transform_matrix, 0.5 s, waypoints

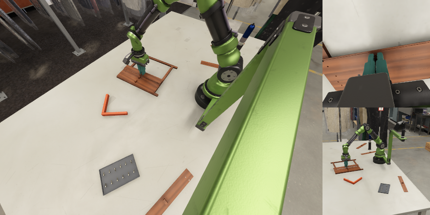R 430 94 31, -1 0 -100, -99 -12 1, 7. Camera 19 448 528, 28 -38 -88, -80 -59 0
matrix: 0.121 -0.993 -0.010 0.430 -0.993 -0.121 0.002 0.094 -0.003 0.009 -1.000 0.031; gripper: 0.007

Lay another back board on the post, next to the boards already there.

matrix: 0.121 -0.993 0.008 0.430 -0.993 -0.121 0.004 0.093 -0.003 -0.008 -1.000 0.025; gripper: 0.000
